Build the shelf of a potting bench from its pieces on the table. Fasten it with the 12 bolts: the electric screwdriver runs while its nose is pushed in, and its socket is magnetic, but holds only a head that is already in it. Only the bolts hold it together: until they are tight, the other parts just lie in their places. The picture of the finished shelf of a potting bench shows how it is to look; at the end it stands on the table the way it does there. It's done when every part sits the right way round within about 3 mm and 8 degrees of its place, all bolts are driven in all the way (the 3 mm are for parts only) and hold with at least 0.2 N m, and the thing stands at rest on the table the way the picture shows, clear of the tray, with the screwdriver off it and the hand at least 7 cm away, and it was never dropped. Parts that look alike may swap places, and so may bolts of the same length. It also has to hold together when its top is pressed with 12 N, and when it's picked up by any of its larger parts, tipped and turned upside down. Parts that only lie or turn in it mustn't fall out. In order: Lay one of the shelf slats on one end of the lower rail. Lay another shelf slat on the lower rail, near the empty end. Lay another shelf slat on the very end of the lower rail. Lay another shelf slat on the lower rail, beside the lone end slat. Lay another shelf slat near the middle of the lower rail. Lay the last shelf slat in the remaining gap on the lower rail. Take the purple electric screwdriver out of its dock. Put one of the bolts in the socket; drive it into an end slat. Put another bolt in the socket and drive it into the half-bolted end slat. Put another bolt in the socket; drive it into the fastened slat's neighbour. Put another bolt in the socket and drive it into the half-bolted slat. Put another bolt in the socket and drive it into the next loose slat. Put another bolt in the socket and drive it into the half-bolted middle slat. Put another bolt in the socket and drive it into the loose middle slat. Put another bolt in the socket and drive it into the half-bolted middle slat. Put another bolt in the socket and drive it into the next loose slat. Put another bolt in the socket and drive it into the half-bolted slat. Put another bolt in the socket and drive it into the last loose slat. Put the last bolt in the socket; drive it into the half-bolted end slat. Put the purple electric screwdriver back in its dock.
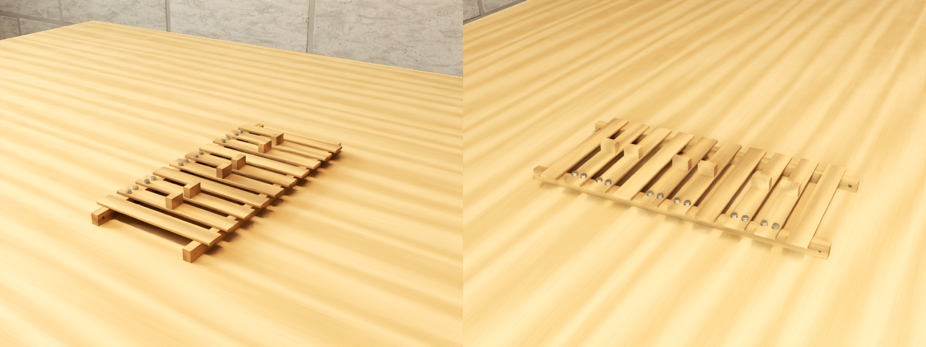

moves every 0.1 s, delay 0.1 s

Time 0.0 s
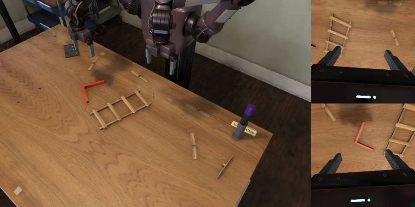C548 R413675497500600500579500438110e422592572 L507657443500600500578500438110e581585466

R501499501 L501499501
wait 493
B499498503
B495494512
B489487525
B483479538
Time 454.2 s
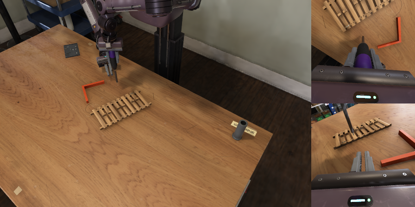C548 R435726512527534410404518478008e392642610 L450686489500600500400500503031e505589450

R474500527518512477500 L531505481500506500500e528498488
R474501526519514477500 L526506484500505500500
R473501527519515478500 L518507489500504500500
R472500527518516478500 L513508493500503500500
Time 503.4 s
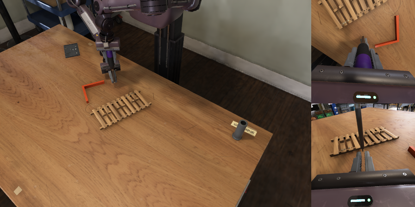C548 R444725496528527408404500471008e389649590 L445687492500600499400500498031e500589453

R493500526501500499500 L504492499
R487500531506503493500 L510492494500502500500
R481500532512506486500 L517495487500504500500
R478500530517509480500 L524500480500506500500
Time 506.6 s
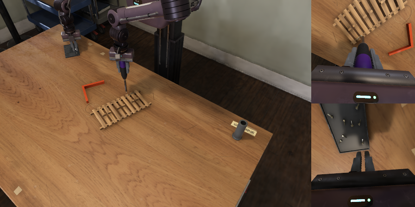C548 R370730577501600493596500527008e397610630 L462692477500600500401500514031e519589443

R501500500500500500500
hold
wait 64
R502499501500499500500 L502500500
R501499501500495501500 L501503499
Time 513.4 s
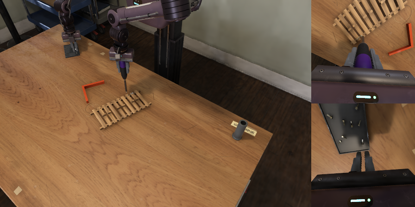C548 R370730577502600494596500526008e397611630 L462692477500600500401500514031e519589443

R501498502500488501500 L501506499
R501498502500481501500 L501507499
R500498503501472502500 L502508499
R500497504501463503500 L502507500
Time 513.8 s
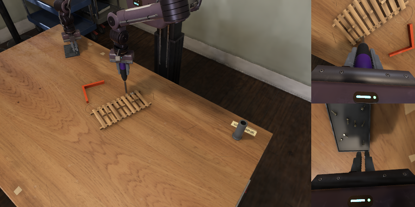C548 R370730577502600494590501543008e397611630 L462694477500600500401500514031e519591443

R500496505501458503500 L501505500
R501496506502456502500 L501503500
R500496505502456502500 L502502501
R500497505501456502500 L502501500
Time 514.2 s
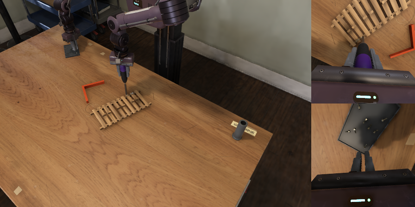C548 R370729579501600497549502587008e397610630 L462698477500600500401500514031e518593443

R500497505501456501500 L501500500
R500497505502455501500 L501500500
R500497505502455501500
R500497506502456500500 L501500500
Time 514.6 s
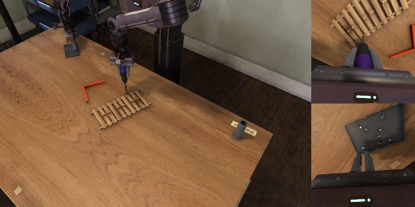C548 R369728582500600500484500599008e397609630 L462698477500600500401500514031e518593443

R500497506502456499500
R500497505502456499500
R500497505502456499500e501503501
R500498505502456499500 Le499499501
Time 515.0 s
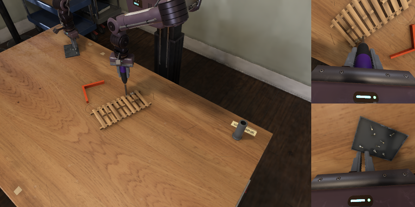C548 R369727584500600503425498567008e397608630 L462699477500600500401500514031e518593443

R500498506502458499500 L502498500
R500499504501463499500
R501502504501470499500
R501504503501476499500
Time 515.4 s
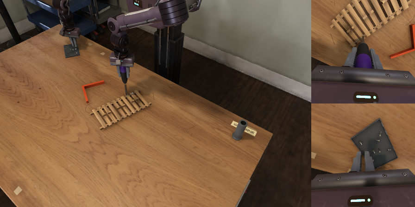C548 R368727586499600505401499510008e397608630 L462699477500600500401500514031e518593443

R501505502501484499500
R501505501501492500500
R501505501
hold
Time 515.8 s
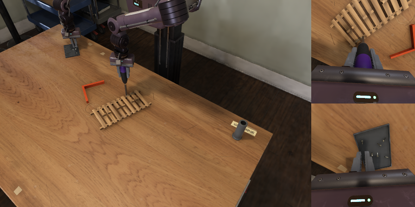C548 R368729587499600507401500484008e396609629 L462699477500600500401500514031e518593443

hold
hold
hold
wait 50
R502500499503500500500 L501500500
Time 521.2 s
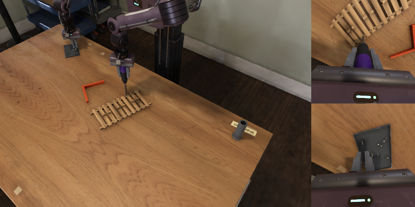C548 R368730587499600507401500484008e396609629 L462699477500600500401500514031e518593443

R502501499508500501500
R501503498514500503500 L501501500
R502505496519500504500
R502506495521500504500 L502501500
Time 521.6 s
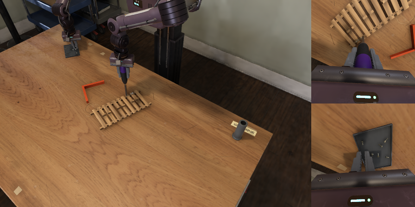C548 R368732586496597522401500484008e393614625 L462699477500600500401500514031e517594443

R501505495519500503500
R501506498513500502500 L502500501
R502507499508499502500
R502506500 L502500501
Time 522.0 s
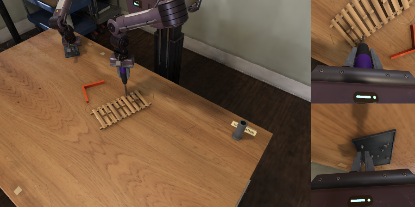C548 R368735585493589544401500484008e387628612 L462700477500600500401500514031e518594443

R501505500
R501503500
R501502500500500500503
R501500500500500500503
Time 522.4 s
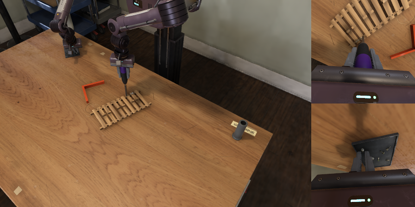C548 R369737584492588546401500484008e386631609 L462700477499600500401500514031e517594443

R502499500500500500503
R502499500500500500503
R502499500500500500496
hold
hold
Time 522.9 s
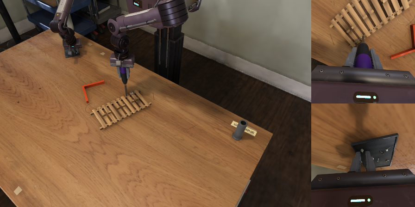C548 R368737585492588546401500483011e386631609 L462700477500600500401500514031e517594443

hold
hold
hold
hold
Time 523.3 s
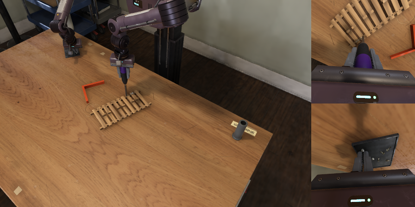C548 R369737584492588546401500483003e386631609 L462700477499600500401499514031e517594443

hold
hold
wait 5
R501499500500497500500 L501501500
R501499499499493500500 L501503500
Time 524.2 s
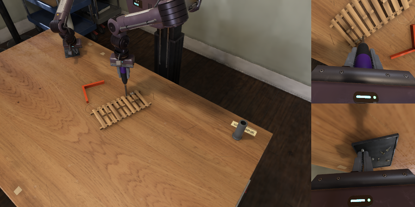C548 R368737584492588546401500483003e386631609 L462700477499600500401499514031e517594443

R501500499494489498500 L502504500
R500500499488486496500 L502503500
R500501499481485493500 L502503501
R501502498477485491500
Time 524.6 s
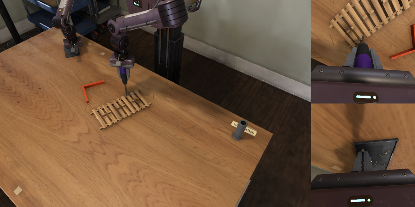C548 R368738584489594532406501466003e388626614 L462701477500600500401500514031e517594443

R500501498480488492500
R500500498486492494500
R500501498493496496500 L501503499
R501501500498499499495
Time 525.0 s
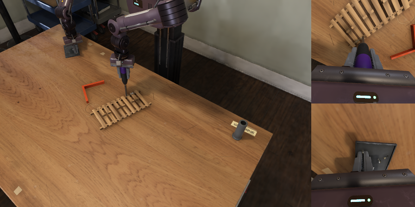C548 R368739583496600507413500451003e393615625 L462701477500600499401500514031e517595443

R501500500
hold
hold
hold
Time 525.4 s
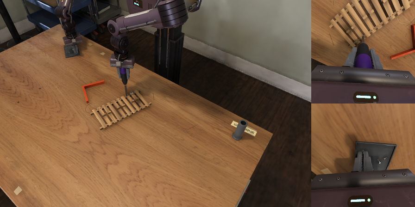C548 R368739583496600506413500451002e393615625 L462701477500600500401500514031e517595443

L501503500
hold
L502503501
R501500500500500500500
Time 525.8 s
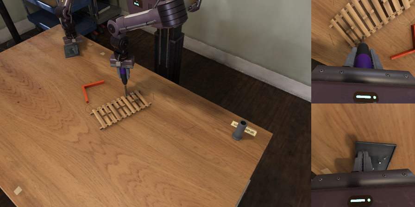C548 R368739583496600506413500451001e393615625 L462701477500600500401500514031e517595443

hold
L501503500
hold
hold
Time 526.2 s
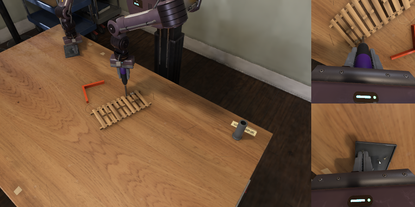C548 R368739583496600506413500451001e393615625 L462701477500600500401500514031e517595443

hold
hold
L502503500
hold
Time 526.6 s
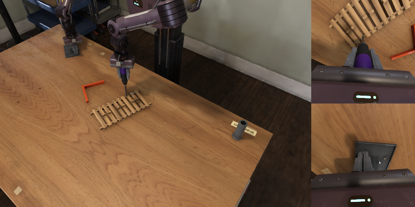C548 R368739583496600506413500451001e393615625 L462701477500600500401500514031e517595443

hold
hold
hold
hold
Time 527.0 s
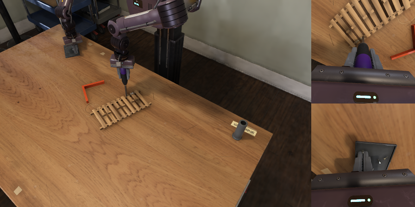C548 R368739583496600506413500451001e393615625 L462702477500600500401500514031e517595443

L502503500
hold
hold
hold
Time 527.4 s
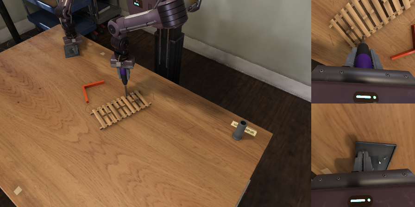C548 R368739583496600506413500451001e393615625 L462702477500600500401500514031e517595443

hold
hold
hold
hold
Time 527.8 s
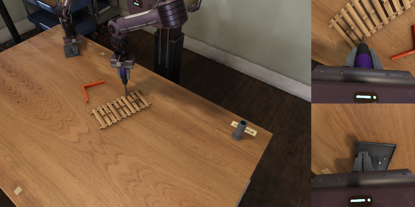C548 R368739583496600506413500451001e393615625 L462702477499600500401499514031e517595443

hold
hold
hold
hold
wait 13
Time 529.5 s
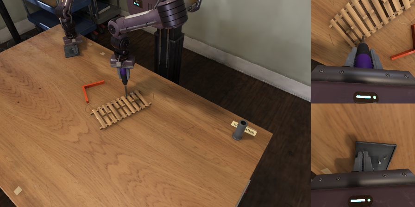C548 R368739583496600506413500451001e393615625 L462702477499600500401499514031e517595443

R501499500
R501495500
R502489498
R506483491498501499500
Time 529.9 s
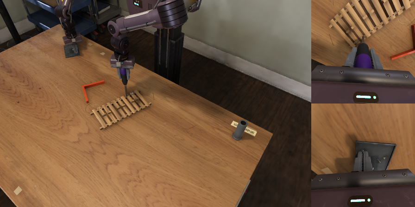C548 R368738583496600506413500451001e393615625 L462702477500600500401500514031e517595443

R512480482496501498500
R519483471493501498500
R525488460491502497500
R528492456490502496500 L501503500
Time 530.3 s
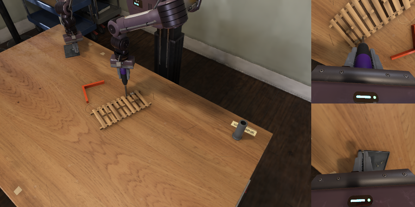C548 R374730573499600498412498452001e395612627 L462702477499600500401499514031e517595443

R528494455489502496500
R528496455489502496500
R528497455490502496500
R528497455490502496500
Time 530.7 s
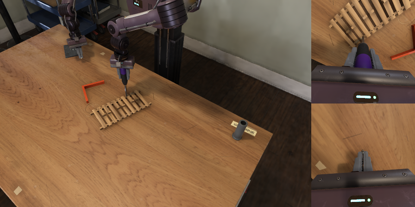C548 R386728553505598482410496456001e393614625 L462702477500600500401500514031e517595443

R528497455490502496500
R527498456490502496500
R527498456490502496500
R527498456489502496500e493516483
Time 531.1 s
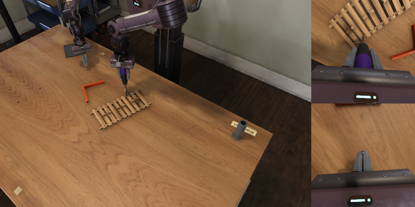C548 R397728533510594467409495459001e390621620 L462702477500600500401500514031e517595443

R528499456489502496500
R527498456490502496500
R527499457490502496500
R527499457490502496500
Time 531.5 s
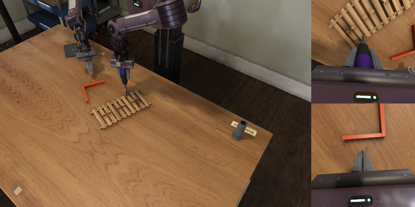C548 R408727513514587453407495463001e387629612 L462702477500600500401500514031e517596443

R528499458490502496500
R527499458490502495500
R527500458490502495500
R527499457490502496500
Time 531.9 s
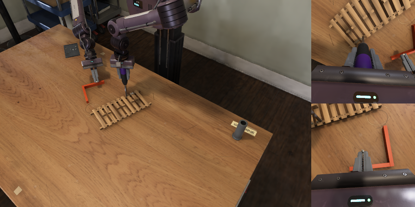C548 R420727494519578440406497466001e387639602 L462702477500600500401500514031e517596443

R527499457490502496500
R528500457490501495500
R527501459490501495500
R523503464491501496500
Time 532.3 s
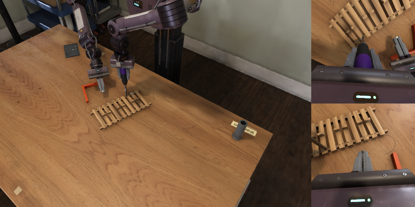C548 R431728475522566429405498469001e389651591 L462702477500600500401500514031e517596443

R519505470493501497500
R515507478495501498500
R510509486496501499500
R505509494498500499500
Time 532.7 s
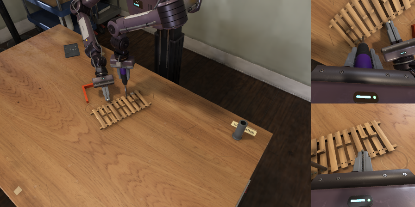C548 R439730462524558422405499470001e395659582 L462702477500600500401500514031e517596443

R502507499
R500505500
R500504501
R500504501
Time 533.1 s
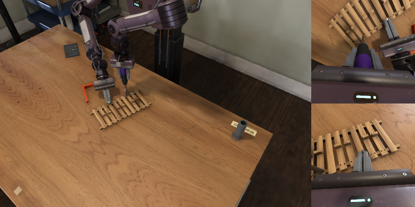C548 R439733461524557422405500470001e396662580 L462702477500600500401500514031e517596443

R501503501
R501504502
hold
hold
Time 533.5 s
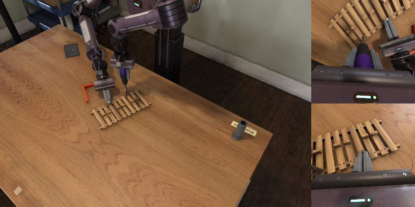C548 R439734461524556421405500470001e397662580 L462702477500600500401500514031e517596443

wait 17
L501501501
L501499501
L501499501
L501498500
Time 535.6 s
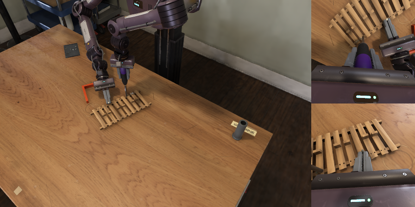C548 R439734461524556421405500470001e397662580 L462701477500600499401500514031e517595443

L501495500
L501491500
R501502501 L501486501
R501500501 L501485501
